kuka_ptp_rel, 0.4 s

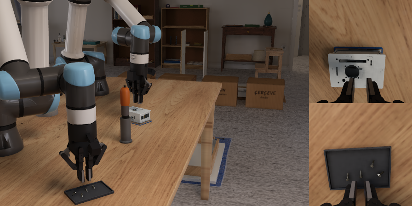R joints -44 10 126 137 90 1, 475 -627 57, 0 1 -100, -70 -71 -1, 12. L joints 34 18 106 120 88 98, 433 3 105, -5 1 -100, 90 -42 -5, 18. Camera 910 -1527 524, -25 93 -27, 97 26 0

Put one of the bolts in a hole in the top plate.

R: PTP_REL {A1 -0.17, A2 -0.04, A3 0.68, A4 0.68, A5 -0.15, A6 -2.89}
L: PTP_REL {A1 0.01, A2 -1.80, A3 -1.76, A4 -3.57, A5 0.00, A6 0.02}
